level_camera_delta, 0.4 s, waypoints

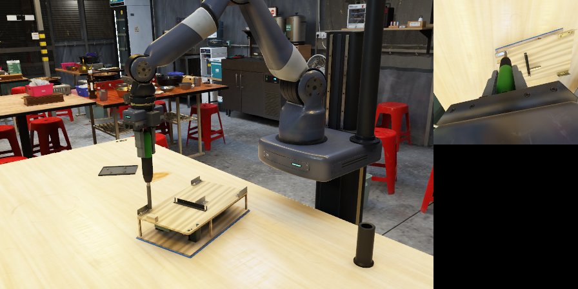R -202 327 1035, -1 100 -1, 55 1 83, 30. Base. Camera 1332, -1 29 96, 100 3 0

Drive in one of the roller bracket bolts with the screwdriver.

R501505501500500500470 B500500500
